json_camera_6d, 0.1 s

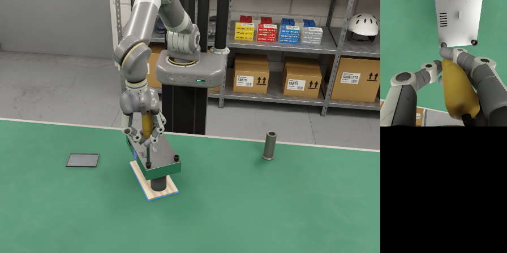R -139 31 1294, 6 81 58, 95 -22 21, 19, tips 0 -12 175, 30 1 174, 0 30 180, -30 1 173. Base. Camera 1031, 3 -83 -56
{"arm": {"position": [-0.139, 0.031, 1.294], "rotation": [-0.295, -0.545, 0.784, 0.954, -0.219, 0.207], "gripper": 0.019, "thumb": [0.000, -0.012, 0.175], "index": [0.030, 0.001, 0.174], "middle": [0.000, 0.030, 0.180], "ring": [-0.030, 0.001, 0.173]}, "base": [0.000, 0.000, 0.000]}

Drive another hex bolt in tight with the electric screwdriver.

{"arm": {"position": [-0.139, 0.035, 1.297], "rotation": [-0.294, -0.547, 0.784, 0.954, -0.217, 0.207], "gripper": 0.004, "thumb": [0.000, 0.005, 0.167], "index": [0.030, 0.009, 0.177], "middle": [0.000, -0.005, 0.166], "ring": [-0.030, 0.001, 0.173]}, "base": [0.000, 0.000, 0.000]}
